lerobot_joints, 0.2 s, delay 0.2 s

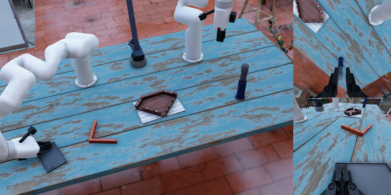R joints -34 75 -20 43 42 120 -158, 508 -570 29, -30 80 -51, 93 36 0, 6. L joints 54 -40 -37 125 -23 89 73, 390 328 338, 0 0 -100, -76 65 0, 17. Camera 1536 -289 1113, -73 15 -67, 27 96 -7
{"right_j1.pos": -33.7, "right_j2.pos": 74.9, "right_j3.pos": -19.5, "right_j4.pos": 42.7, "right_j5.pos": 41.7, "right_j6.pos": 120.4, "right_j7.pos": -158.1, "right_grip.pos": 7, "left_j1.pos": 53.6, "left_j2.pos": -39.7, "left_j3.pos": -36.8, "left_j4.pos": 124.9, "left_j5.pos": -22.7, "left_j6.pos": 88.6, "left_j7.pos": 73.5, "left_grip.pos": 20}

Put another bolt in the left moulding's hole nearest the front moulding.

{"right_j1.pos": -30.0, "right_j2.pos": 65.5, "right_j3.pos": -21.2, "right_j4.pos": 54.9, "right_j5.pos": 40.7, "right_j6.pos": 117.0, "right_j7.pos": -158.9, "right_grip.pos": 0, "left_j1.pos": 53.6, "left_j2.pos": -39.7, "left_j3.pos": -36.8, "left_j4.pos": 124.9, "left_j5.pos": -22.7, "left_j6.pos": 88.6, "left_j7.pos": 73.4, "left_grip.pos": 19}
